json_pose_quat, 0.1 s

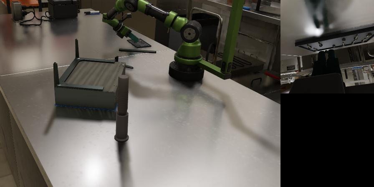R -3 -489 39, -78 13 -61, -17 -99 0, 6. Camera 977 1098 604, -49 -75 -44, -85 52 5
{"arm": {"position": [-0.003, -0.489, 0.039], "rotation": [0.035, -0.893, 0.075, 0.442], "gripper": 0.006}}

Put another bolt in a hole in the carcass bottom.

{"arm": {"position": [0.022, -0.462, 0.051], "rotation": [0.026, -0.911, 0.065, 0.407], "gripper": 0.000}}
